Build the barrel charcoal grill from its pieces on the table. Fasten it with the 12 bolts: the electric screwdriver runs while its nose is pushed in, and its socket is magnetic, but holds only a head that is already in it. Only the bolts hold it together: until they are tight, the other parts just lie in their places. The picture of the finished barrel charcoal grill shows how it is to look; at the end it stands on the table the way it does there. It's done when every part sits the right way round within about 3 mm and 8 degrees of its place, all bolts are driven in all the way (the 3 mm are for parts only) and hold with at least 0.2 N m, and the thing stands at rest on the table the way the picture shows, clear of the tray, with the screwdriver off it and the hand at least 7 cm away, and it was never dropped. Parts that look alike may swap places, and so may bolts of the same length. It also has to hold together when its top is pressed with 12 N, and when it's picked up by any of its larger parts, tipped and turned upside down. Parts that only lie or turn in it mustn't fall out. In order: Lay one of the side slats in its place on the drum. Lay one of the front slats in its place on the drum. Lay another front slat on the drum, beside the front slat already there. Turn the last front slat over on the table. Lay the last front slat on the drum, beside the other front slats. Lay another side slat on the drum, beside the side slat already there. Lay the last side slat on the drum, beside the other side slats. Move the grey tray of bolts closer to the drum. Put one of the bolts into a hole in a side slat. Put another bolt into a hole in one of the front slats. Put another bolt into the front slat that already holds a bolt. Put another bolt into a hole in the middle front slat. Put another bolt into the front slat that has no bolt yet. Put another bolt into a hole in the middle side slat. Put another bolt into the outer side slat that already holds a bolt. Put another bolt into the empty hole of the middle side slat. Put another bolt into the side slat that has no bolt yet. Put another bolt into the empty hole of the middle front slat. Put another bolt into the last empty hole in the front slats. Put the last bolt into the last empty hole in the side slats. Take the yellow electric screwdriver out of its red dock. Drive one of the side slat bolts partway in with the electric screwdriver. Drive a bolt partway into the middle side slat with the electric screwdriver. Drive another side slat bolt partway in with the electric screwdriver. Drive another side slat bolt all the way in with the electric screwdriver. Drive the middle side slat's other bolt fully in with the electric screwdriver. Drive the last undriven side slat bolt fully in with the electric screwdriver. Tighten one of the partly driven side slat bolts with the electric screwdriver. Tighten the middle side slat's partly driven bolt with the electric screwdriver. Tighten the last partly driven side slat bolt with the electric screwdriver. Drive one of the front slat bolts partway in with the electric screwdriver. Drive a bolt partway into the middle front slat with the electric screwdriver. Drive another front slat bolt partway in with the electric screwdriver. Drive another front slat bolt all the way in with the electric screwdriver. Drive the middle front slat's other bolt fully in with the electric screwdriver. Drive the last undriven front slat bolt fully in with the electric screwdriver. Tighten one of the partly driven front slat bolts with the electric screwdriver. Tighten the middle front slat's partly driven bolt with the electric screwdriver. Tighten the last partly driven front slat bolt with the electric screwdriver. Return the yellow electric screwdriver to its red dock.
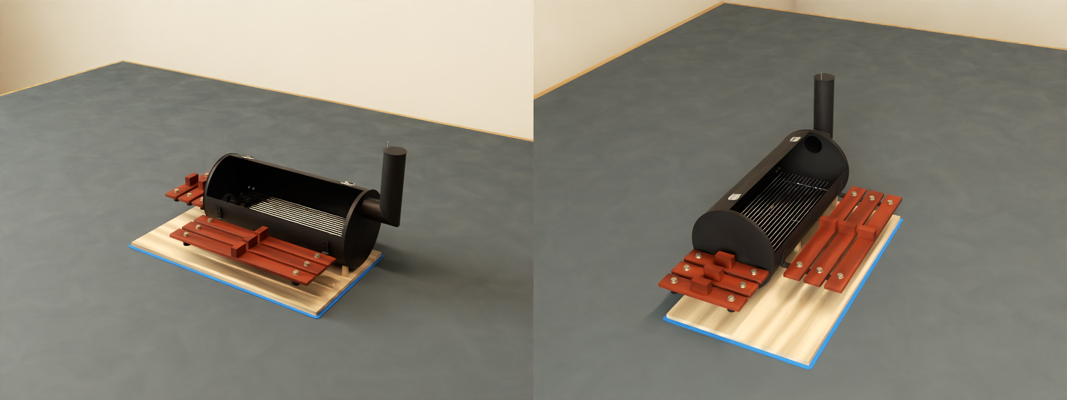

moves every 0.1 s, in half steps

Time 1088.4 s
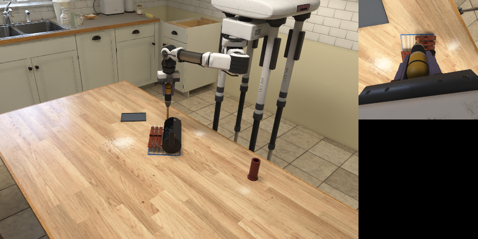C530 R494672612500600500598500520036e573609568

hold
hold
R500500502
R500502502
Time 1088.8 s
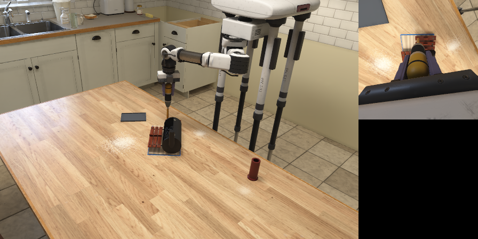C530 R494672612500600499598500520036e573609568

R500504502
R500506500
R500508500
hold
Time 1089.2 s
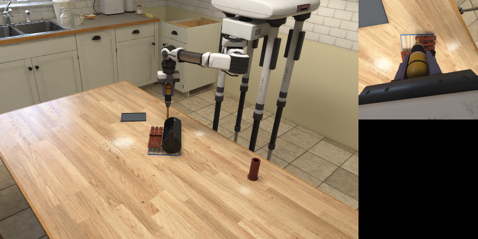C530 R494672612500600499598500520036e573610568

R500506500
R500506498
hold
hold
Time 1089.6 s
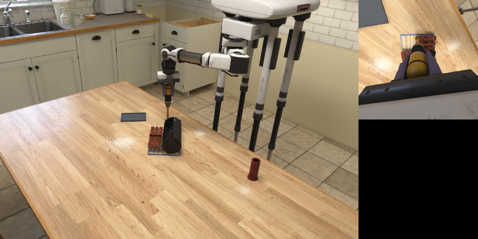C530 R494673612500600500598500520036e573610568

R502506500
R502506502
hold
R500504502
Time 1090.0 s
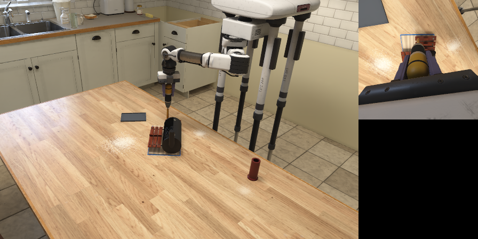C530 R495673612499600499598501520036e573610567

R500504502
hold
R498504500
hold
